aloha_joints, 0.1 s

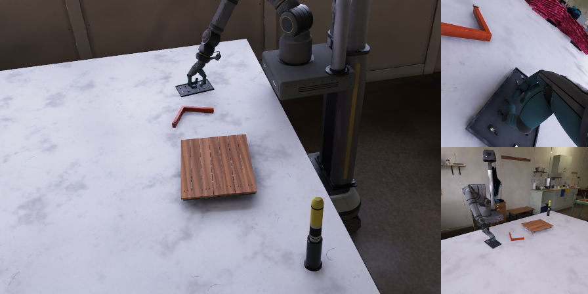R joints 59 49 36 115 37 8 -80, 459 -87 768, -11 19 -98, 98 20 -7, 5, tips 15 27 90, 15 52 92, 5 36 62. Torso joints 530. Base. Camera 617 1750 1802, -10 -80 -59, -98 17 -6
[1.038, 0.855, 0.632, 2.007, 0.638, 0.145, -1.401, 0.06, 0.015, 0.027, 0.090, 0.015, 0.052, 0.092, 0.005, 0.036, 0.062, 0.530, 0.000, 0.000, 0.000]

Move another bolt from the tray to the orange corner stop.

[1.041, 0.884, 0.634, 1.997, 0.629, 0.131, -1.412, 0.06, 0.015, 0.027, 0.090, 0.015, 0.052, 0.092, 0.005, 0.036, 0.062, 0.530, 0.000, 0.000, 0.000]
